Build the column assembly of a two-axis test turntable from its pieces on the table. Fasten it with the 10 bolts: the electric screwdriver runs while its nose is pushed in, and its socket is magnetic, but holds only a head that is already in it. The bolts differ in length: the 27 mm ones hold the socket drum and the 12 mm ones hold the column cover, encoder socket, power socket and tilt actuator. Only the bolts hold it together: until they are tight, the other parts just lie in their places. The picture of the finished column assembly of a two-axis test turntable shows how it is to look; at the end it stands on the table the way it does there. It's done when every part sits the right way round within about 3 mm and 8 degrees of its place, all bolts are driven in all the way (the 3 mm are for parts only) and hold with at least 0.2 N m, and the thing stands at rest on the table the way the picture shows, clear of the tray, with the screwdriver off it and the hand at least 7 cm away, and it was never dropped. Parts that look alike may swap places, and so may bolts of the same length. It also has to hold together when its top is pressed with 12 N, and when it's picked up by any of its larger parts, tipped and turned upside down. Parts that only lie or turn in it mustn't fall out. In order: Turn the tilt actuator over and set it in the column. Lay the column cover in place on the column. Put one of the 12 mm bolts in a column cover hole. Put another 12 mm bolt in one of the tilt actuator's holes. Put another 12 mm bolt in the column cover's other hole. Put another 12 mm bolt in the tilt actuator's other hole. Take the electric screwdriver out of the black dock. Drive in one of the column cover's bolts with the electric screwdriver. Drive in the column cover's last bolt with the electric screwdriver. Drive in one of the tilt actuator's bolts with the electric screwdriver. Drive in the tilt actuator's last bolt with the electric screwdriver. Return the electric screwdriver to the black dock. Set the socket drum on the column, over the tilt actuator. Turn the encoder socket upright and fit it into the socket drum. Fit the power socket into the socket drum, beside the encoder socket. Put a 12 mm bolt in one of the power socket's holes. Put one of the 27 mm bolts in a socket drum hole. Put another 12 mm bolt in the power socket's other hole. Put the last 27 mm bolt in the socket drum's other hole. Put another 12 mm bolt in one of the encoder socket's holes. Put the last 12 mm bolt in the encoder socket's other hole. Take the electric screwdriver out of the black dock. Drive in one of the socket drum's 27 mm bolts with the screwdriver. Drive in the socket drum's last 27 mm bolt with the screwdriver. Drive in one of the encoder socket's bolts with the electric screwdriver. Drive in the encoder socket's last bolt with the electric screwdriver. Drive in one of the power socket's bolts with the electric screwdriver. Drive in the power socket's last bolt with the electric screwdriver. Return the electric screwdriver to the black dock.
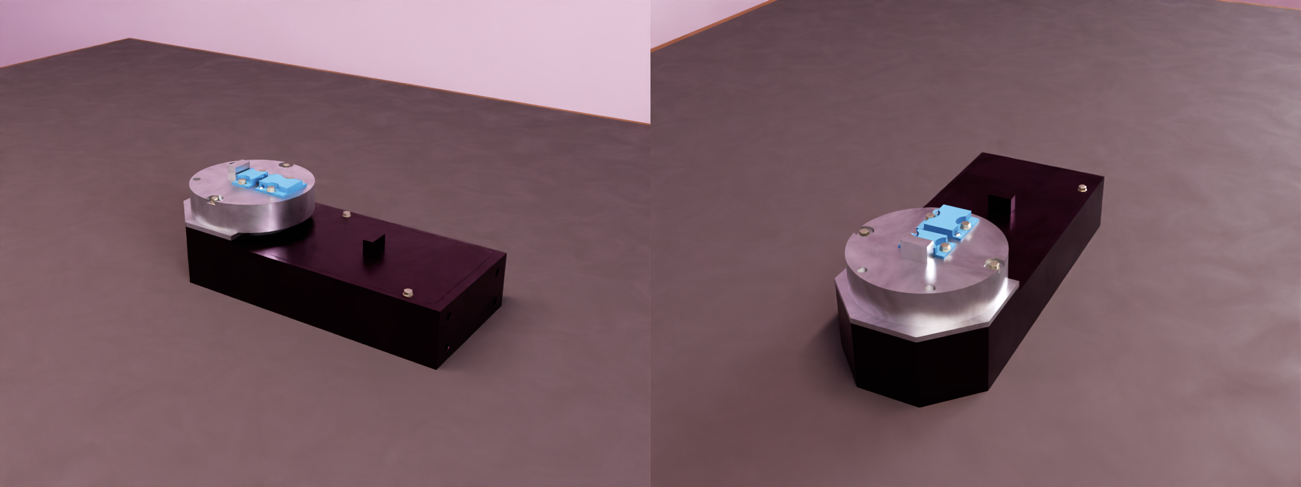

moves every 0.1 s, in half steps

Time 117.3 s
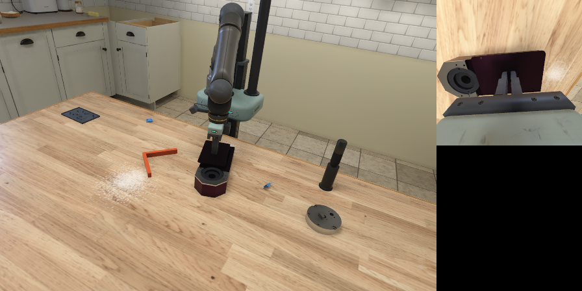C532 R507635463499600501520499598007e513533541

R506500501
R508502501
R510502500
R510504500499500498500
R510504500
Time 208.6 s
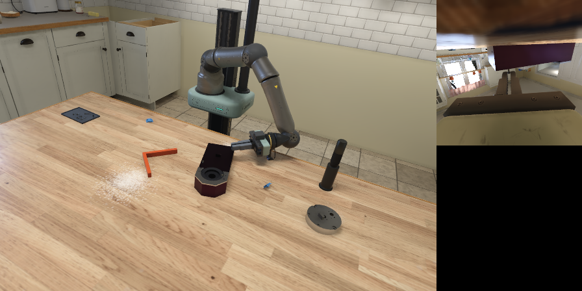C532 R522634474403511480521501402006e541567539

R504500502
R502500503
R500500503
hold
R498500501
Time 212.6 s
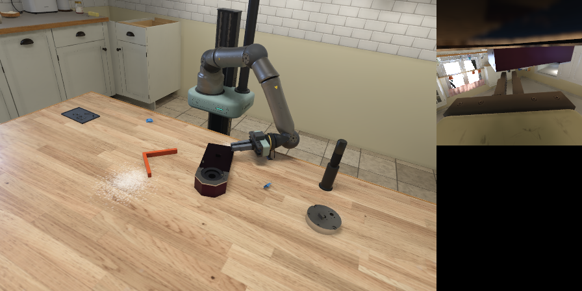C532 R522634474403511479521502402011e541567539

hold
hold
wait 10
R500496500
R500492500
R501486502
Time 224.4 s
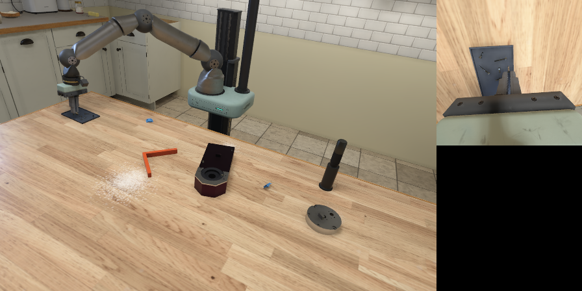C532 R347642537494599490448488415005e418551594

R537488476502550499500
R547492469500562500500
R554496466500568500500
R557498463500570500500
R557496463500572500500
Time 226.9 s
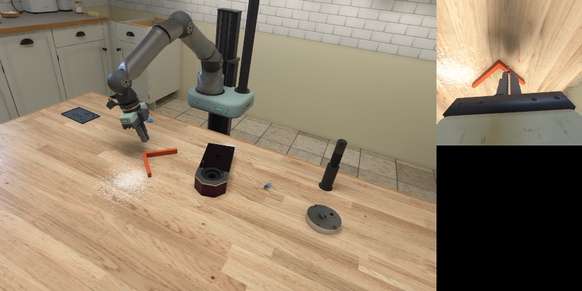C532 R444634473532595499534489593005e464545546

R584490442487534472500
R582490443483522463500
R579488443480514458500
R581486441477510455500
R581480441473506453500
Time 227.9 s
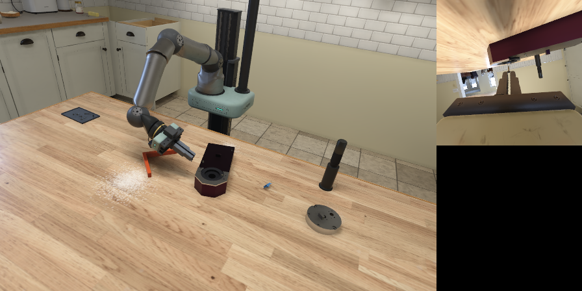C532 R488627442584535459548486587005e454563541

R543498464482504471500
R526508478489502481500
R513514491494502492500
R506514495498502497500
R502512499
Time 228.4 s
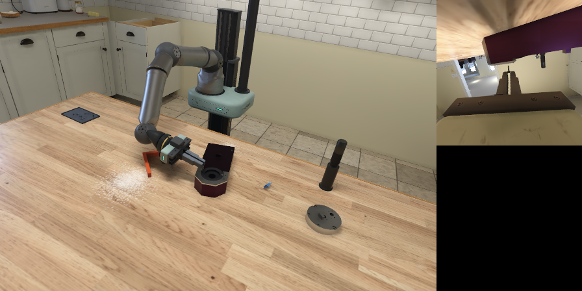C532 R495629436588518455547486587005e452573538

R499510498
R500508500
hold
hold
hold
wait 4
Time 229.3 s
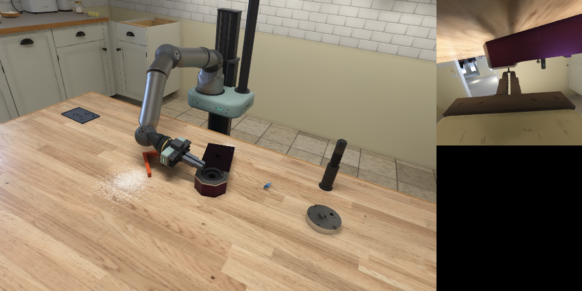C532 R495631436588518455547486587005e452575538

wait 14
R500502500
R498506501
R500506500
R500504500
R500502500
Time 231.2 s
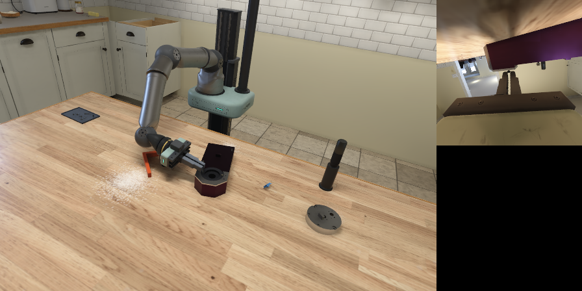C532 R495632436588518455547486587005e452575538

R498502501
R499500498
R500500497
R503500498
hold
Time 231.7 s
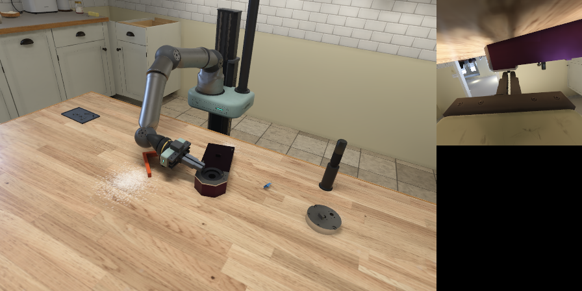C532 R495632436588518455547486587005e452576538

R503500500
R502500503
R500502503
R498502501
R497502500
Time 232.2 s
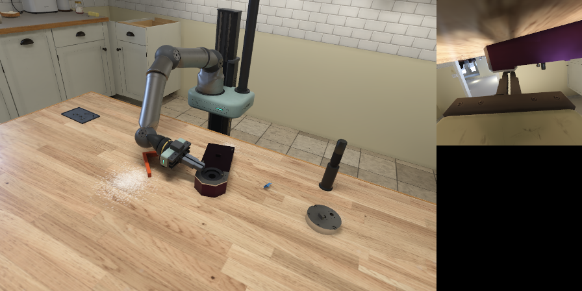C532 R495633436588518455547486587005e452576538

R498500497
hold
R500502497
hold
R501500502
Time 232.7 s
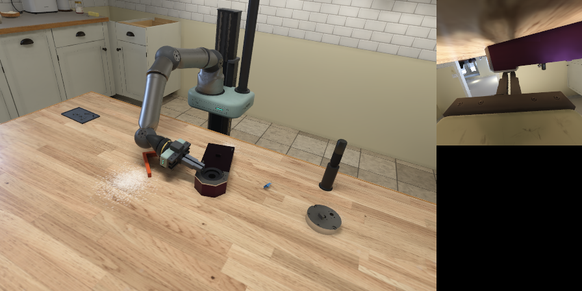C532 R494633436588518455547486587005e452576537

R501500502
hold
hold
hold
R500502500
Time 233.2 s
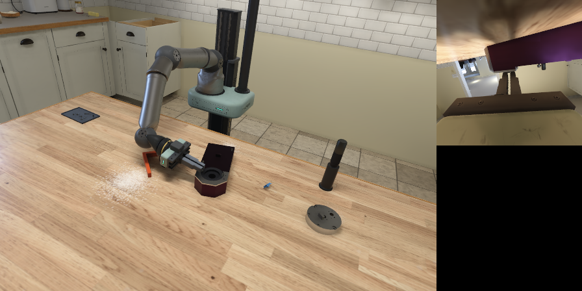C532 R495633436588518455547486587005e452576537

hold
hold
hold
hold
R500500500500500500514
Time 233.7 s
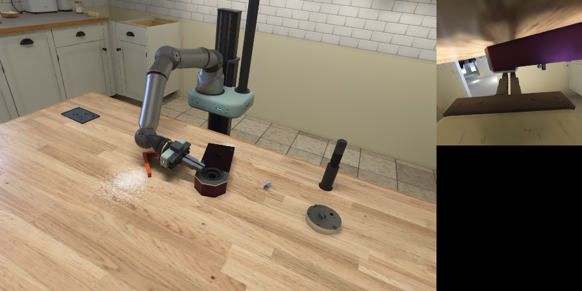C532 R495633436588518455547486587005e452576537

R500500500500500500506
hold
hold
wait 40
R500498500
R502492499
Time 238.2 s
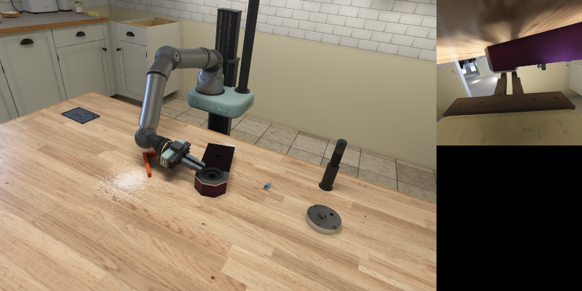C532 R495633436588518455547486587011e452576537

R502482499
R500470500
R500462500
R500460500
R500464500500500500540
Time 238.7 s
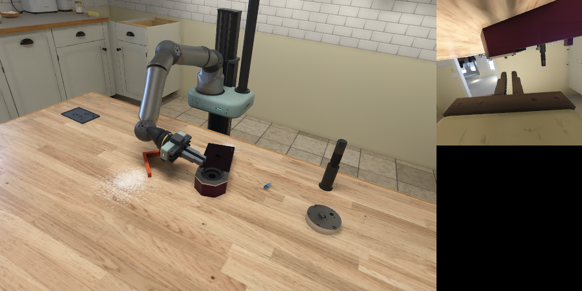C532 R495624436588518455547487587011e453570539

R500474500
R499484498
hold
R500500500
hold
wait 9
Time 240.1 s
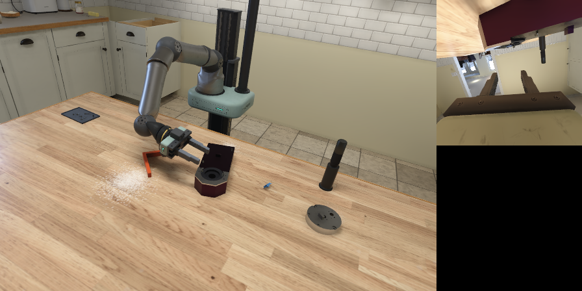C532 R495621436588517455547487587051e453568540

hold
hold
B500504500
B500515500
B500528500
B500541500
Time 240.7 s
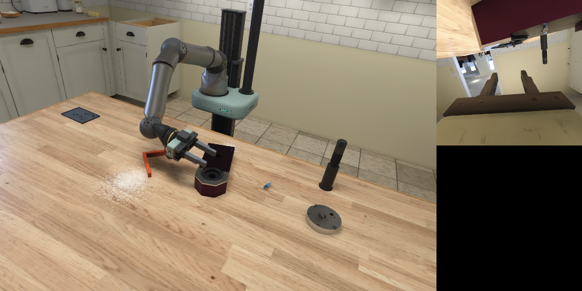C532 R502621432588517455547487587051e458568537

B500551499
B500557499
B500559499
B500557500
B500552500
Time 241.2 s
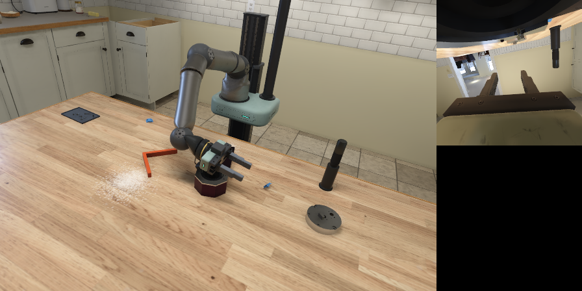C532 R530621417588518455548487587051e486568522

B500545499
B500534499
B500520500
hold
hold
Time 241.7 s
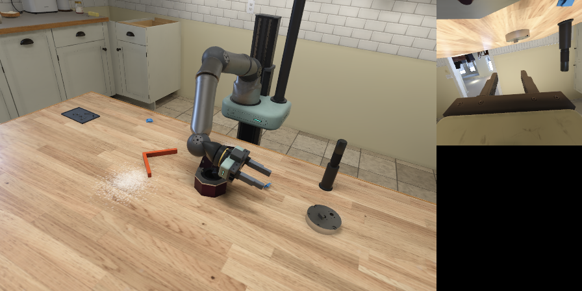C532 R541621411587518455548487587051e500568515

hold
hold
hold
hold
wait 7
R504498502501498502500
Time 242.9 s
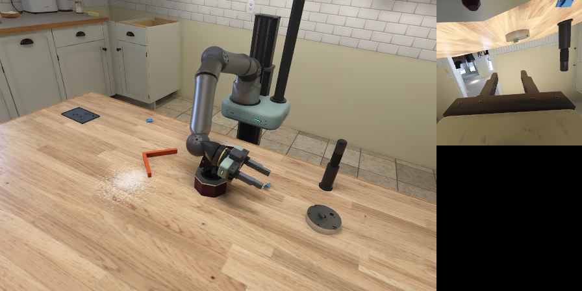C532 R541621411587518455548486587051e499568515

R511496505502494506500
R525492511505484514500
R540486518508476521500
R553480526508468529500
R564476533509458536500
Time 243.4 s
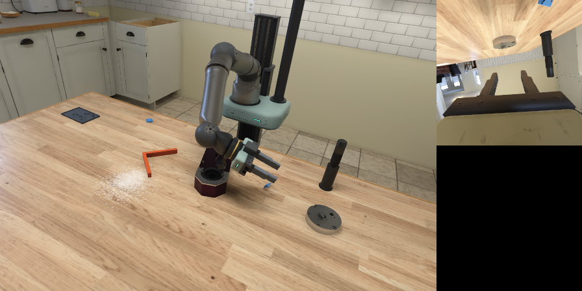C532 R552617416590537476530489595051e508563513

R570476535505454541500
R570476538503456542500
R564476537501456542500
R562476534496454542500
R561472532493456542500
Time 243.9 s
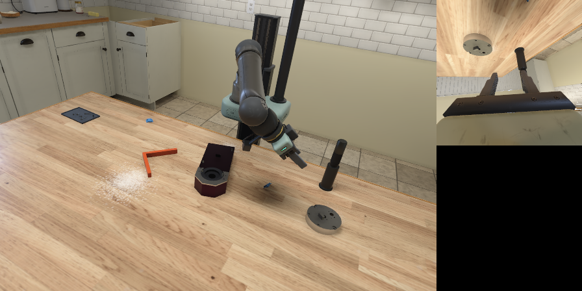C532 R571610425570571512490493599051e530558508

R559468534491456541500
R558468532487456539500
R560470528483456537500
R559470526480456537500
R559468524477458536500
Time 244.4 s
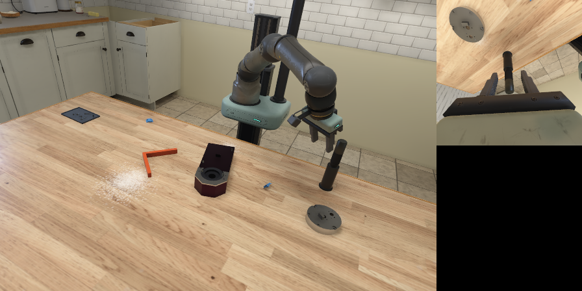C532 R588601434531593520452497588051e552552510

R562468524475458533500
R562470524474458532500
R554474520474464526500
R545480514477470519500
R531490509484480512500
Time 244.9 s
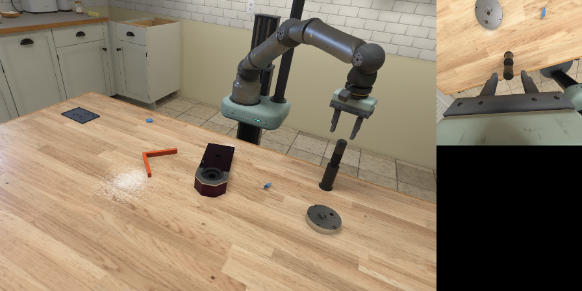C532 R603595441503600502425500566051e568540521

R519498506490488507500
R508500501
hold
R500502500500500500500
hold
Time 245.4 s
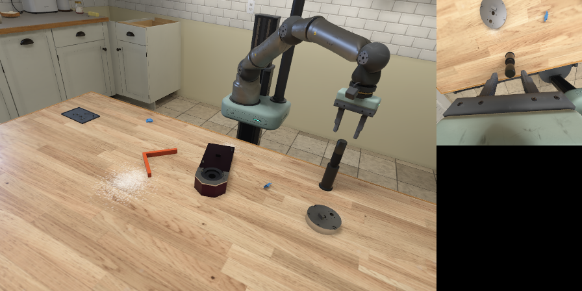C532 R605595441500600499423501564051e570538524

hold
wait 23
R501504502
R504510505
R506520508
R506532508
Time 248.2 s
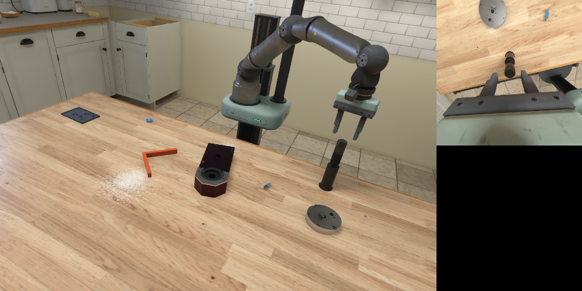C532 R606597442501600500423501564051e570537524

R503544508
R503554508
R502558506
R501558504
R501552502
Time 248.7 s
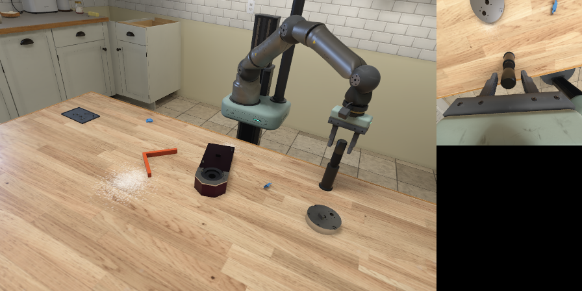C532 R606612444500600500423501564051e571537524

R503540500
R501526502
R500514500
R500508500
hold
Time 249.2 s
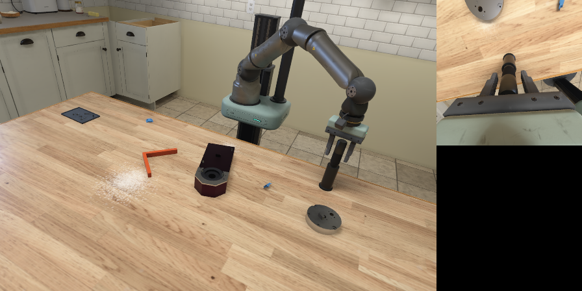C532 R606619444500600500423501564051e571539523

hold
hold
hold
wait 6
R500500500500500500460
R500500500500500500460
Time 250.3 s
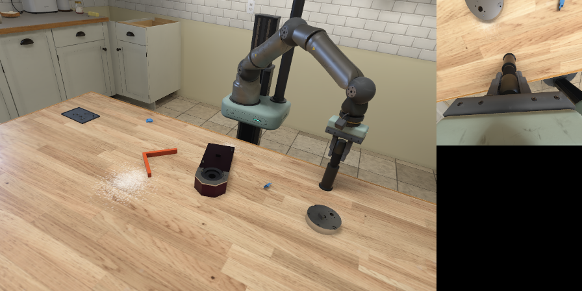C532 R607619444501600499423501564031e571539523

R500500500500500500469
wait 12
R498498501
R498496501
R500488500
R500474500
R500458500
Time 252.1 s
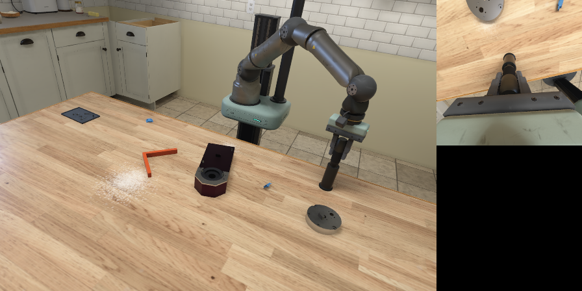C532 R607616444501600499423501564031e571538524

R500444500
R500434500
R500430500
R502430499
R502438499
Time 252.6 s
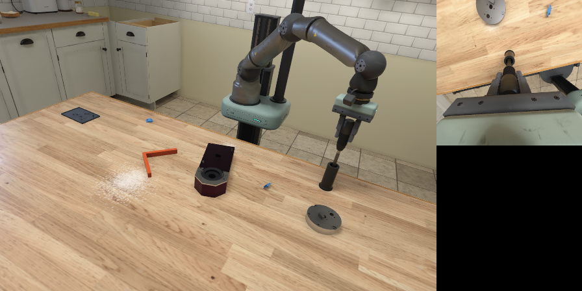C532 R607599444501600499423501564031e570536526

R500454497
R499470498
R500486500
R501494502
hold
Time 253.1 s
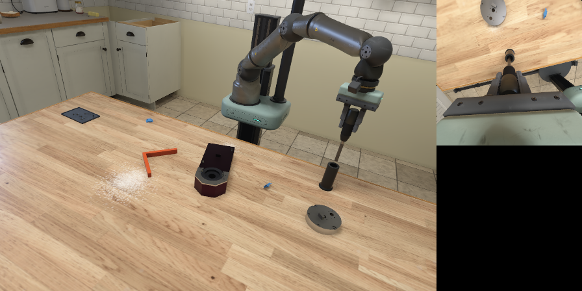C532 R607592444501600499423501564031e571536526

hold
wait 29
R494498502
R486500505
R473504510
R455510516
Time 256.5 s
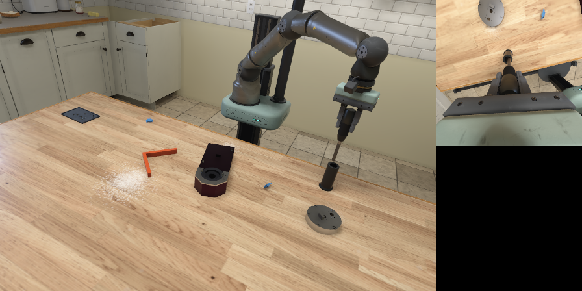C532 R604592445501600499423501564031e569533527

R436510522
R422508529
R413506534
R410504533
R409506532501500502500
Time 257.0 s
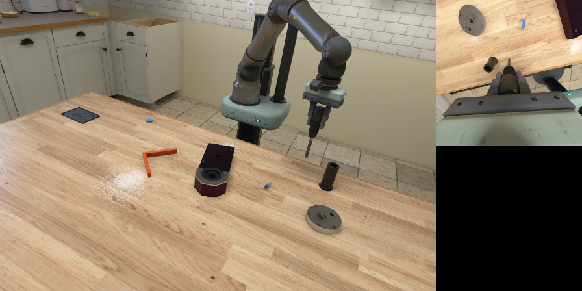C532 R582595452501600499423501564031e558521537

R408508533
R408508530
R410508529
R411508530
R410506533
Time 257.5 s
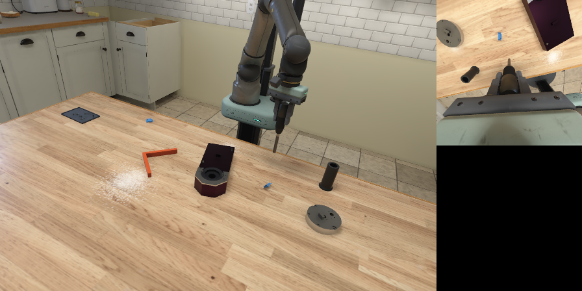C532 R556598461500600499423501564031e548515546

R412506532
R410508533
R412510532
R416512531
R427514529
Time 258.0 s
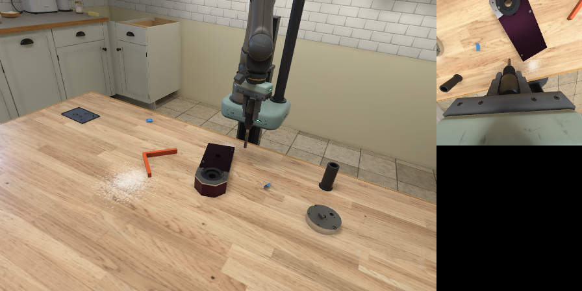C532 R532601470500600499423501564031e541511552

R440514524
R459510515
R476508508
R489504505
hold
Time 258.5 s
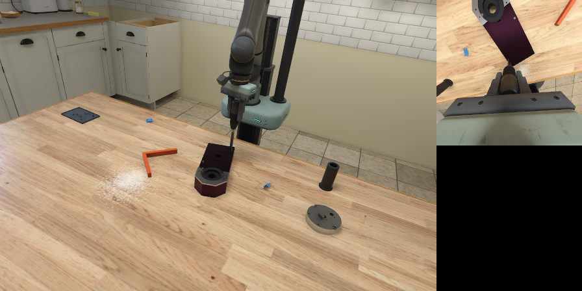C532 R521604474500600499423500564031e538511554

hold
hold
R500500500
hold
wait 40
R504500502
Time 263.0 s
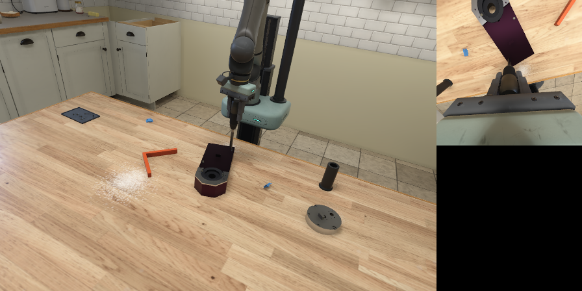C532 R521604474500600499423500564031e538511554

R505504504
R506506505
R505506506
R505506506
R504508505
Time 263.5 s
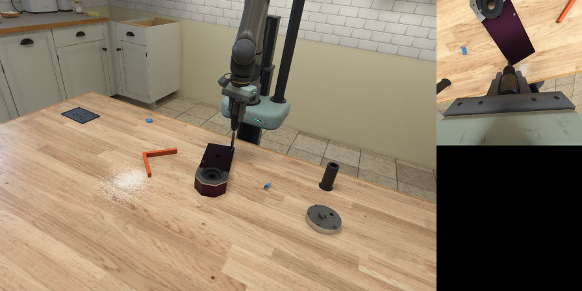C532 R523607476500600499423500564031e538510554

R501508502
R500506500
R500506500
R501510502
R501512502
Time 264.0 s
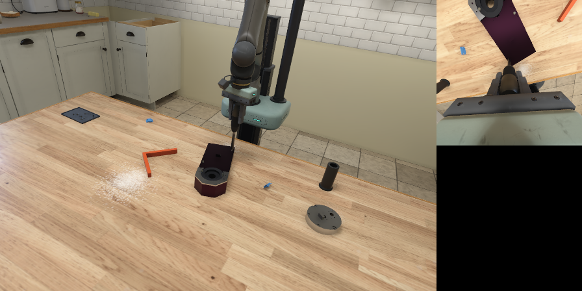C532 R523608476500600499423500564031e538511554

R501512502
R500512500
R499512498
hold
hold
